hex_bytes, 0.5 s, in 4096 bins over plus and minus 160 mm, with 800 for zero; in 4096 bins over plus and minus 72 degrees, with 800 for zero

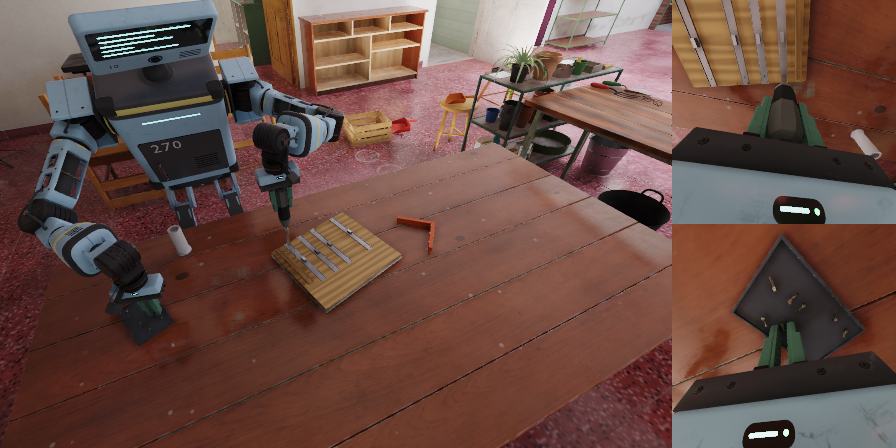R -524 750 510, 0 100 0, -98 0 -18, 10. L -172 570 743, -1 100 0, -91 -1 -41, 34. Base. Camera 766, -2 66 75, 100 3 0

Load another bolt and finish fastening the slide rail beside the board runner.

7F0801811800800800FF58067FF803800800800FFF800800800
